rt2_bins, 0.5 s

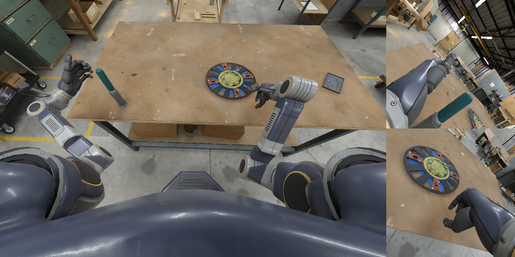R 471 -300 863, 0 0 -100, 98 -18 0, 14, tips 15 27 124, 15 67 125, 6 44 74, -10 40 66, -22 39 59. L 565 445 960, 42 -91 5, -90 -42 -10, 0, tips 64 -96 80, 23 -81 105, 4 -84 111, -14 -78 106, -31 -69 91. Base. Head 0 64. Camera 95 1 1350, 44 0 -90, 0 -100 0

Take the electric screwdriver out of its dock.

0 128 128 128 128 128 128 219 128 128 128 128 128 128 128 128 128 128 128 128 128 128 128 137 71 129 128 127 130 255 128 128 128 128 128 128 128 128 128 128 128 128 128 128 128 128 128 128 128 128
